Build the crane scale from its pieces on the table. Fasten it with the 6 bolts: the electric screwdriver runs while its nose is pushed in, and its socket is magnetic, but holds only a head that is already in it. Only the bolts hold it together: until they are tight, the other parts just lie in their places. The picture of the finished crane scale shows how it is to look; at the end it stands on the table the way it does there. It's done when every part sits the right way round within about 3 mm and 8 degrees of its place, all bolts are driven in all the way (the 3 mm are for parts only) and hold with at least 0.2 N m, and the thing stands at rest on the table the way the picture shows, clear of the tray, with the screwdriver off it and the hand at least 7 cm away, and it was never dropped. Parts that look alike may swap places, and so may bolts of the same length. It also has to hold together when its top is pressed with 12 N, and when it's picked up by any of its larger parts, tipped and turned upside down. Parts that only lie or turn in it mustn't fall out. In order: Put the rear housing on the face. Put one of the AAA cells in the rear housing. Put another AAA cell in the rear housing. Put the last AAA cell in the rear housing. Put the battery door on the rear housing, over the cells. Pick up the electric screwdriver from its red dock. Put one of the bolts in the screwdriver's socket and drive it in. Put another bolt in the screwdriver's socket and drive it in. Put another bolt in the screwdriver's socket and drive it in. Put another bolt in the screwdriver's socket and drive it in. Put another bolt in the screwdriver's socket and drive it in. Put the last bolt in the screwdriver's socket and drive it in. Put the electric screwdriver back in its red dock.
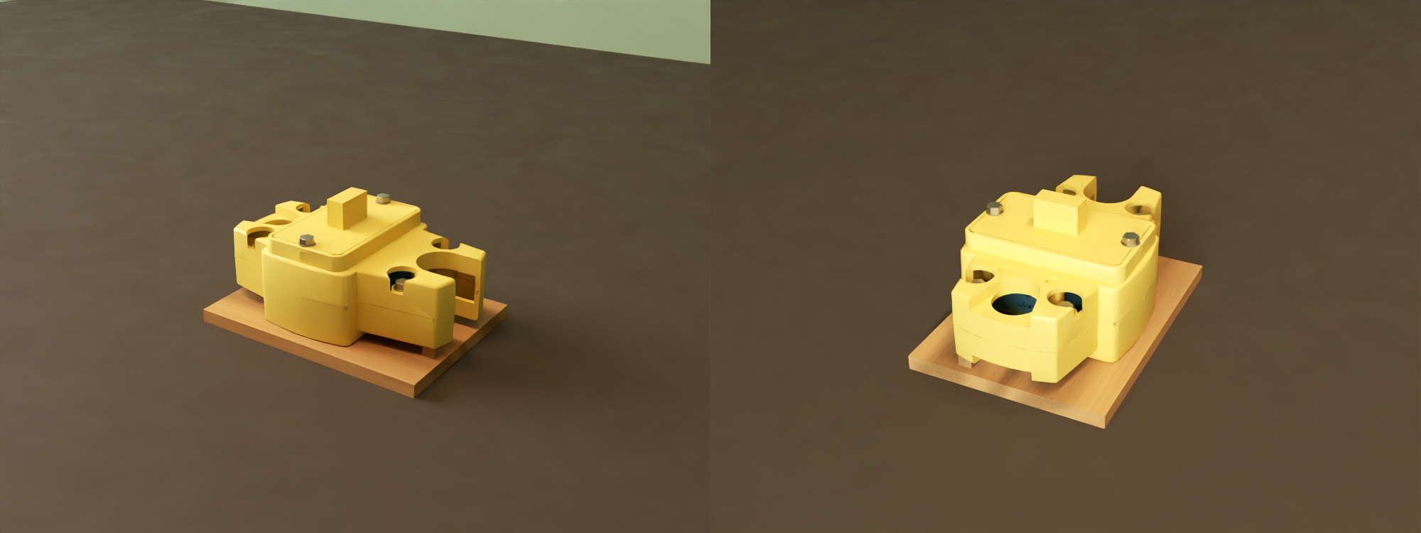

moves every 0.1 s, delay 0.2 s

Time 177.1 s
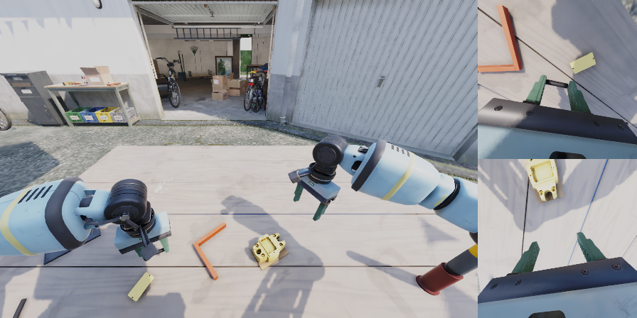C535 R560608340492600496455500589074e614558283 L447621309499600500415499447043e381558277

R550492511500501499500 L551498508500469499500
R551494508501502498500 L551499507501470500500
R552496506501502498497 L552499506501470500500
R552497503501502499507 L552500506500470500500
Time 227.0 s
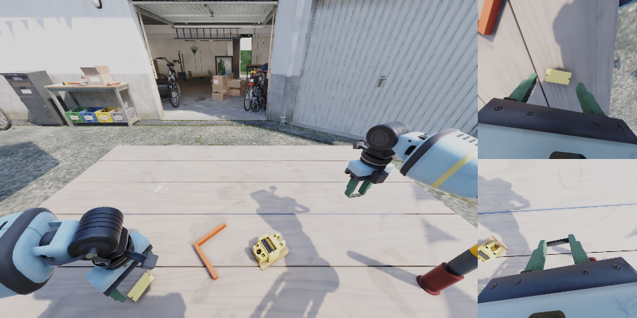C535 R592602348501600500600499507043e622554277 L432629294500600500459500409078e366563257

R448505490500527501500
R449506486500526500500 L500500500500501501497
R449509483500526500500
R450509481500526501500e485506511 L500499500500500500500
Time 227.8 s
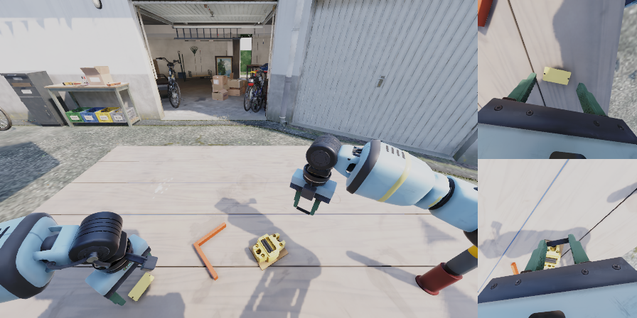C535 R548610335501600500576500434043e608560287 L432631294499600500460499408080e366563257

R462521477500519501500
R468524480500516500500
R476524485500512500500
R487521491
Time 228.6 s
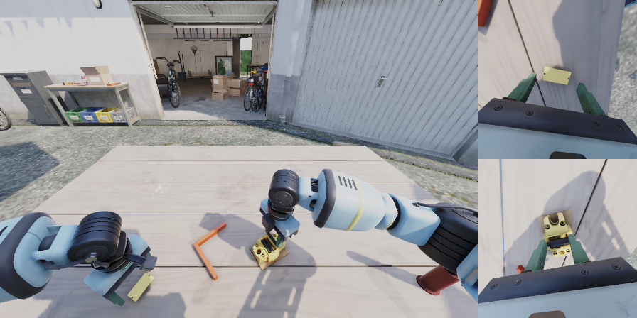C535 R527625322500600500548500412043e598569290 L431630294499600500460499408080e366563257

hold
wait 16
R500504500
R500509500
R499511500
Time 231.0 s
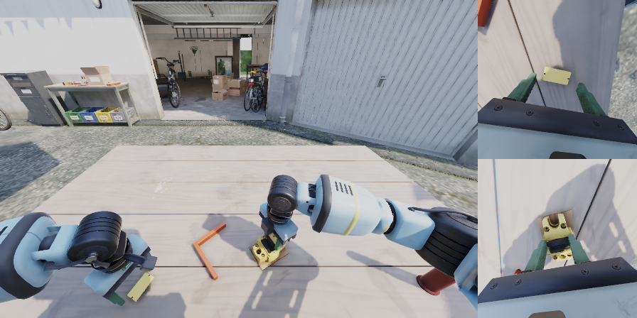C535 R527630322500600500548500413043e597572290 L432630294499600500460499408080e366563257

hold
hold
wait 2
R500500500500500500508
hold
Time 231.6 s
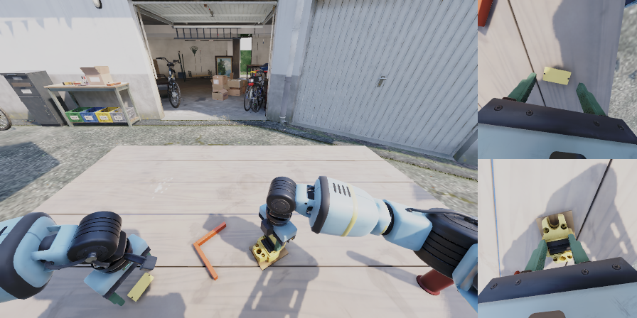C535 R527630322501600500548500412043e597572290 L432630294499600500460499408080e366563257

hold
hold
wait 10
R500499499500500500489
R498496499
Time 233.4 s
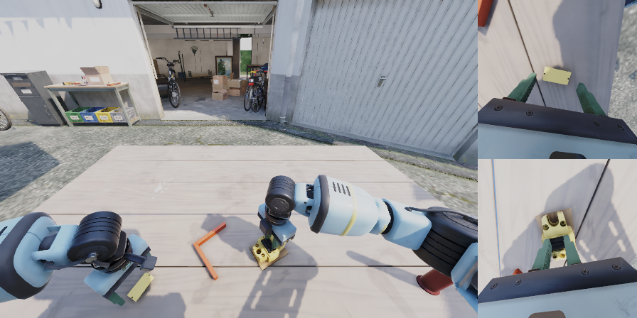C535 R525629321501600500548500412018e596572291 L432630294499600500460499408080e366563257

R499505499
R500506500
R500505500
R500505500
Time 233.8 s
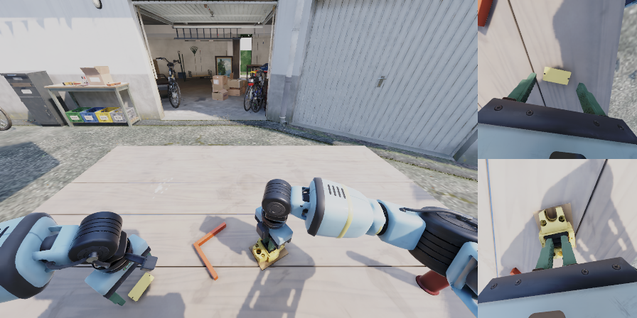C535 R524631321501600500548500413017e595572291 L432631294499600500460499408080e366563257

R500504500
hold
hold
hold
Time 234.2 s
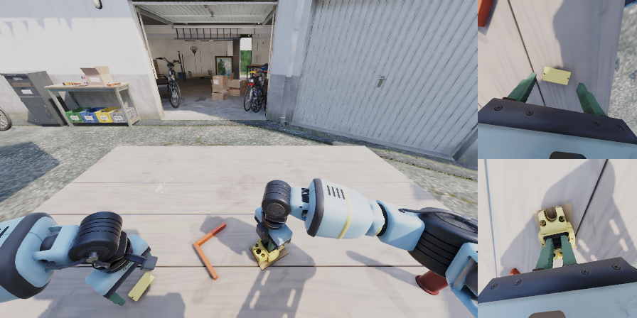C535 R524632321501600500548500413016e595573291 L432631294499600500460499408080e366563257

hold
hold
hold
hold
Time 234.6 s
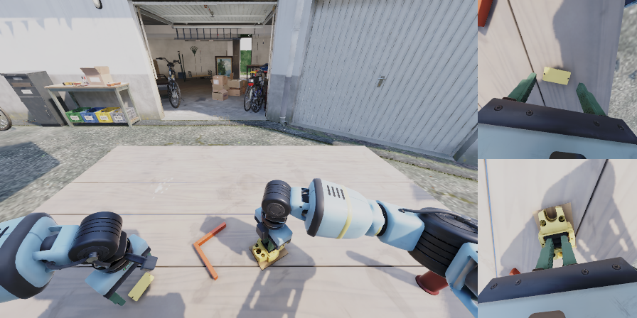C535 R524632321501600500548500413016e595573291 L432631294499600500460499408080e366563257

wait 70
L500501501500500500503
L500506501
L500512501500500500494
L499517501
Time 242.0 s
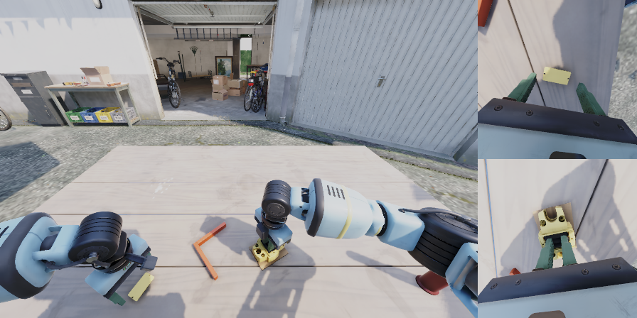C535 R524632321500600500548500413016e595573291 L431631295499600500460500408083e366564257

L499520501
L499518501
L500512501
L500506500
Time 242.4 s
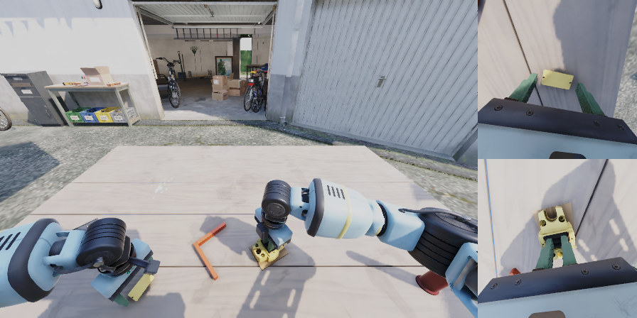C535 R524632321501600500549500413016e595573291 L431639295499600500460499408076e367567257

L500502500
L500501500500500500503
L500500501500500500494
L500500501500500500494
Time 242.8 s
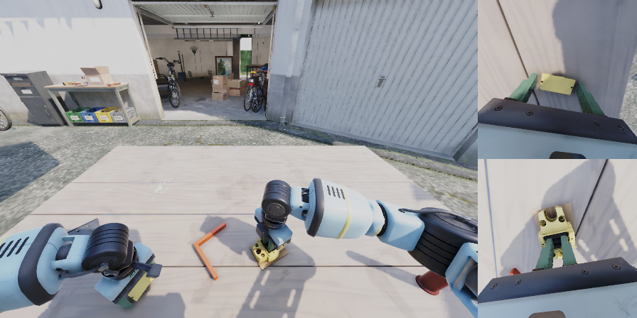C535 R524632321500600500548500413016e595573291 L431641295499600500460499408076e367568257

hold
L500500500500500500494
hold
L500500500500500500494
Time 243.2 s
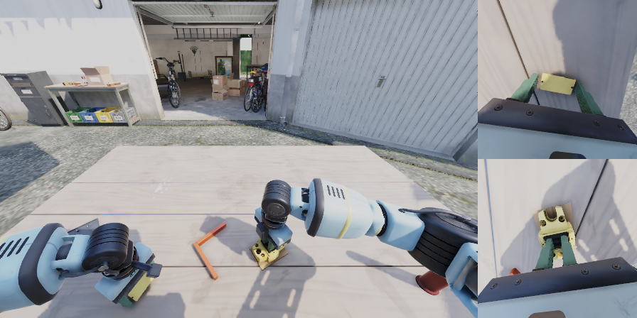C535 R524632321500600500548500413016e595573291 L431641295499600500460500408073e367568257

hold
L500500501500500500494
hold
hold
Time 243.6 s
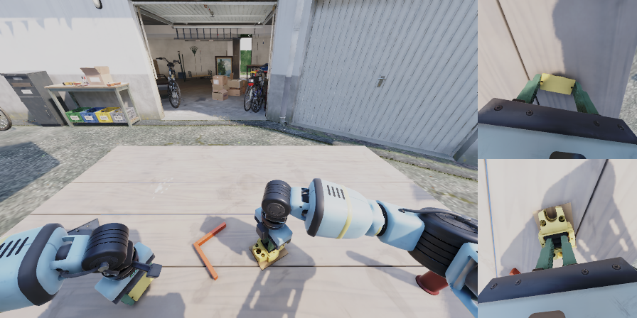C535 R524632321500600500548500413016e595573291 L431641295499600500460500408060e367568257

hold
L500500500500500500494
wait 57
R501503500
R501499500 L500495500
R500492500 L501488500
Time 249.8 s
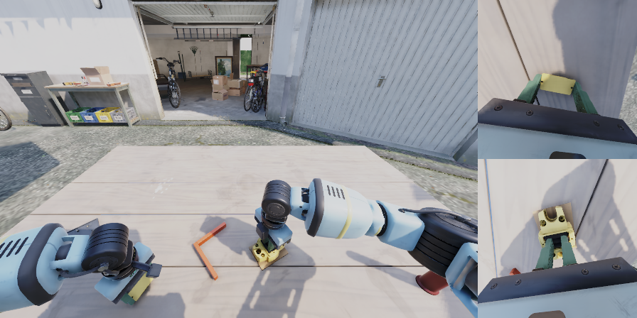C535 R524632321500600500548500413016e595573291 L431641295499600500460500408060e367567257

R499483499499501502500 L504479501499497497500
R497477497498503505504 L509473502497493493500
R494474494495507511500 L518470504495486487500
R490474490491511519500 L525470505492481482500e497490499
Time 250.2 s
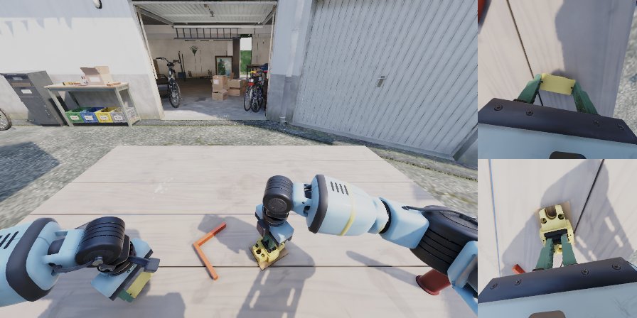C535 R523625320497600499547500412019e596571291 L433632295504600498465500406060e366565257

R487475487489515525500e526507484 L530471505489478479500
R485477487490517529500 L533474506487477478500
R483477488492517531500 L533478506484477478500
R482480488493517532503 L533481506482478478500
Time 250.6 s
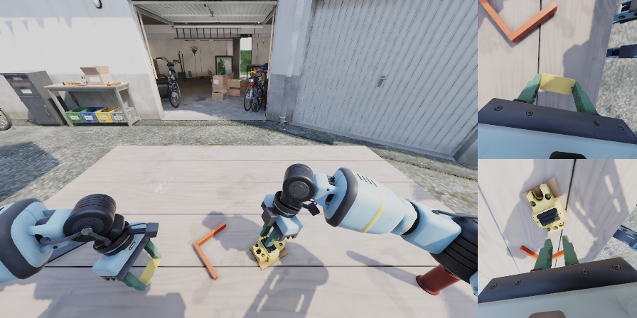C535 R518614315461592489527500404020e607573284 L446620298535593490496491401060e365562256

R482480489496517533500 L533482507480479478500
R482481490498517533500e526523464 L532483507478480479500
R482482490500517533500 L532484507476482480500
R482483492502517532500 L532485507474484480500
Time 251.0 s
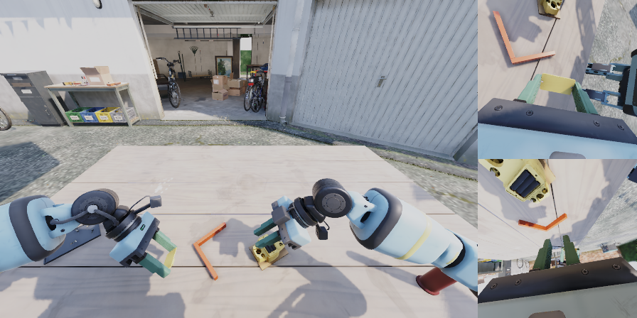C535 R510605310422562499501500400023e618583271 L460611301567572481519459411060e367566258

R484487494503515528500 L531485507473486480500
R485491496504512523506 L530486507472487481500
R487496498503508515500 L529487507471490482500
R490499499502504508500 L529488507471493482500e518524510
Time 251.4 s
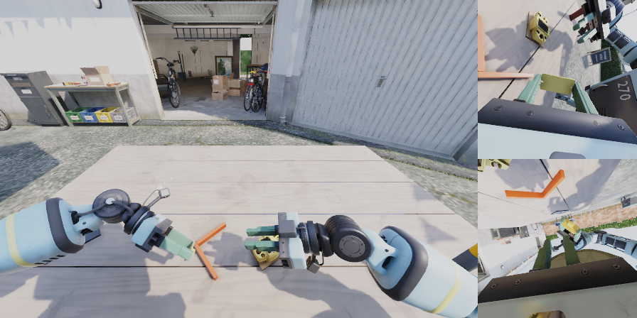C535 R503599307405525520479500402024e622593258 L474604304589539476518422440060e372574262

R494501500501502504497 L528489508471495482500
L526491508471497482500
L522495506474499484500
L518499505479500488500
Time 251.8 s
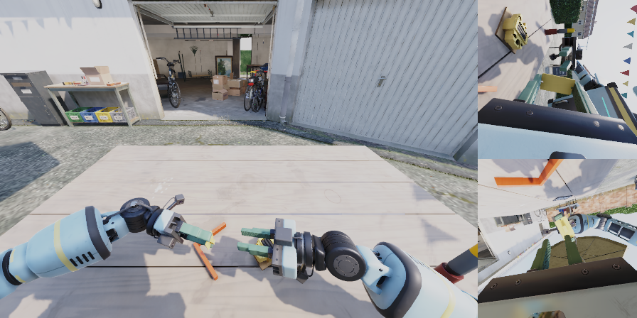C535 R501599307405518524475499403026e620597256 L486599307596502474497402481060e381586266

L512502504487500492500
L506504502493500496500
L502503500497500498500
hold
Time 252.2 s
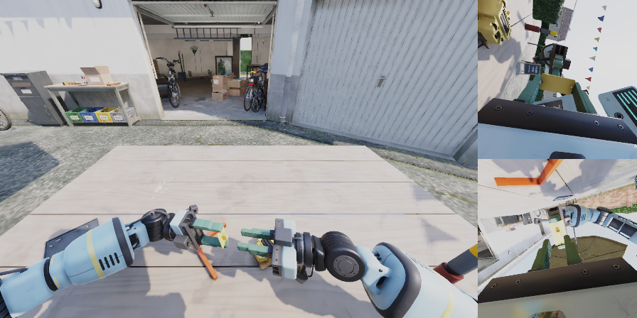C535 R501599307405518524475499403026e620597256 L491600309595483475484401504060e388593267

L500501500
hold
hold
hold
hold
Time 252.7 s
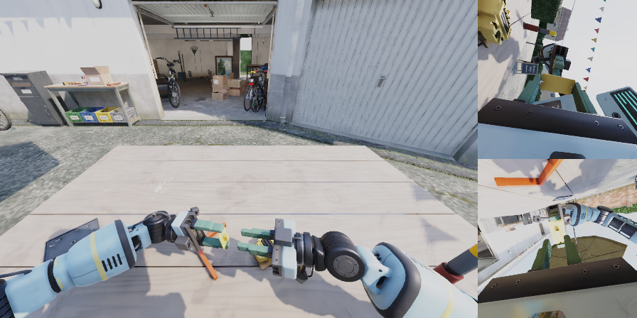C535 R501599307405518524475499403026e620597256 L492600309595483475483402504060e388594267

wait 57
R500500500500500500496
R496500501
R490501502500500500491
R485503503
R481504504
R483503503e485507509
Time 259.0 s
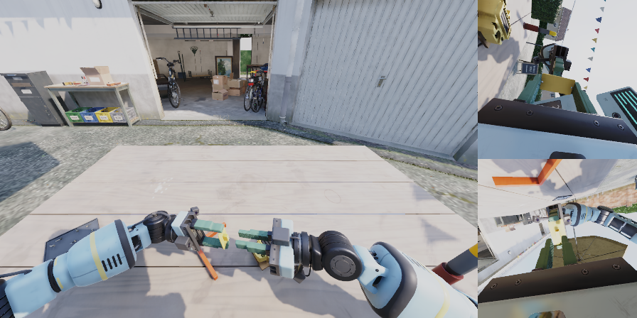C535 R498599308405517524475499403017e616600258 L492600309595483475483402504060e388594267

R488502503
R492502502
R494502501
R496501501
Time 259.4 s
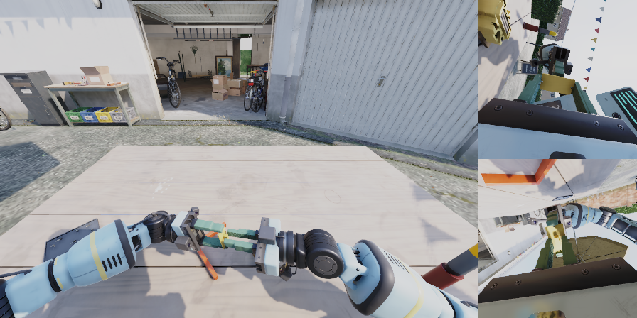C535 R491600309405517524475499403017e611602261 L492600309595483475483402504060e388594267

hold
hold
R499500500500500500483
hold
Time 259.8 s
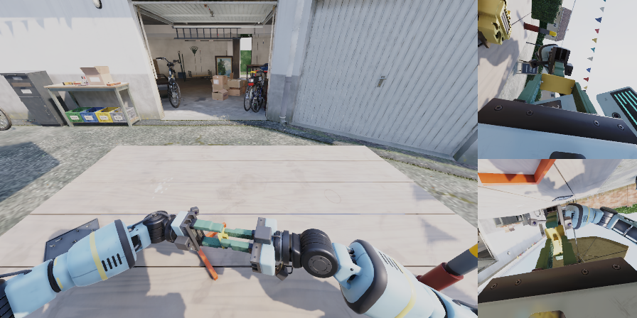C535 R490601309405518524475499403017e610603261 L491601309595483475483402504060e388594267

hold
hold
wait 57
L501499500500500500522
hold
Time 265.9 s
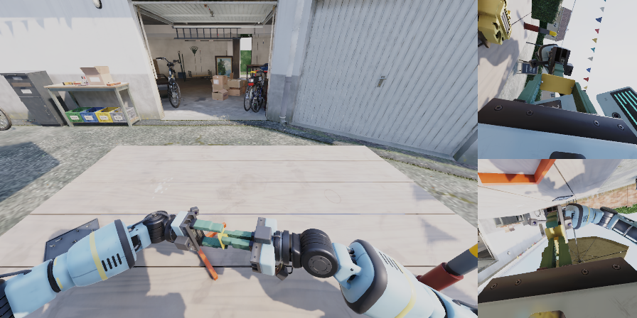C535 R490601309405518524475499403007e610603261 L491601309595483475483402504060e388594267

L501500500
hold
hold
hold
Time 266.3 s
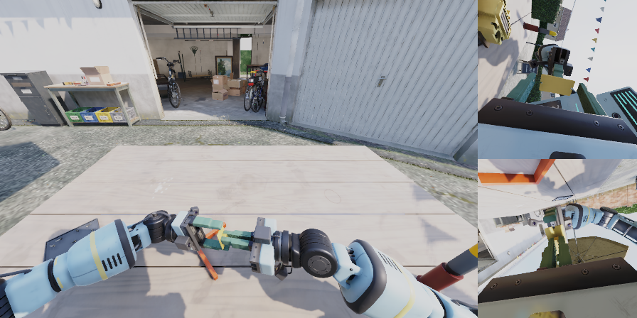C535 R490601309405518524475499403007e610603261 L492600309595483475483402504082e388594267

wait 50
R503501499500498499500 L496501500501500501500
R507501498500496498500 L491501501502500503496
R510503498499491494500e509486507 L482502502504500506500
R512505498498485490500e503488510 L474504503506500509500
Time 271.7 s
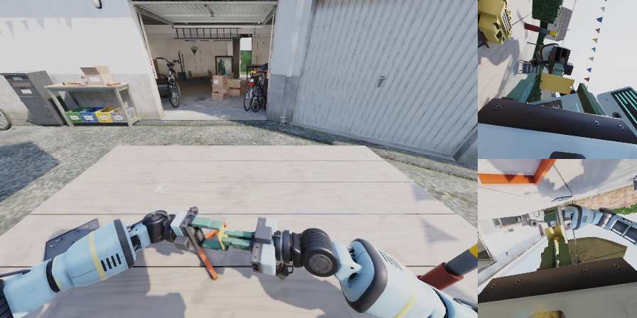C535 R491601309404519522478500402007e612601262 L490601309596485475485401503078e387593266

R514506498499479487500 L464506504508500512496
R516508497500473484500 L455508504509500515500
R517508498501469482500 L449508505510501517496e474468490
R517508499503468481500 L447508506511502518500
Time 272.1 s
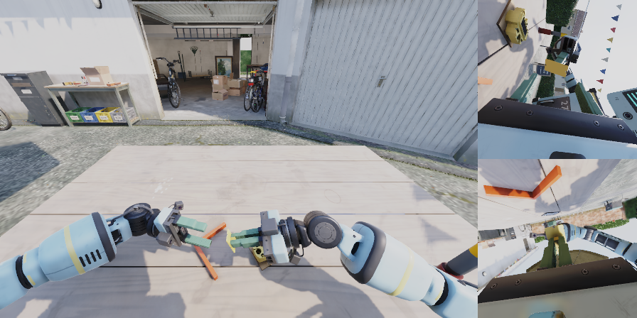C535 R497604308408537492508500400007e611595269 L474603311597505475503400492074e377584263

R518509500506468481500 L446508507511502518496
R518510501508468482500 L447509507511502517500
R517510503510468483500 L447509506511502518496
R517510505513468484500 L446510506511503518500
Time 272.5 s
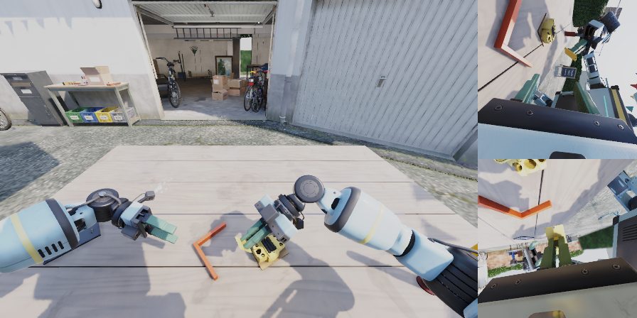C535 R505608308434561457554499416007e601585283 L451607313591535476529407475066e369572258

R518511506515469486500 L446511507510504518495
R518511507516469488500 L447511507510504518500
R516510508517468490500 L447510507510504518496e494485493
R515510509518468492500e488481510 L445510507510504518500
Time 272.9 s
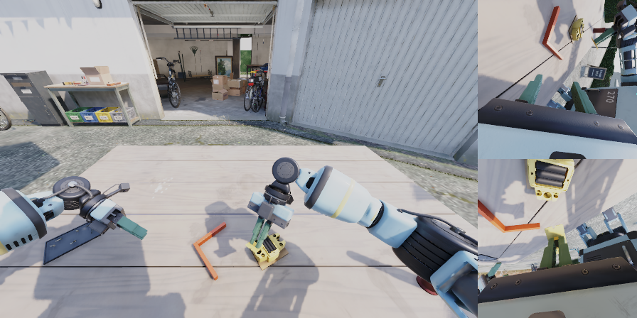C535 R513612310471582450587499450007e590576291 L427611316576561480551424460057e365565254

R514510511519468495500e495480508 L444511507509505518496
R513511511519468497500 L445512506508505518500
R512509512519469500500 L445510508509505519496
R511511512518469503500 L445512507508506519500
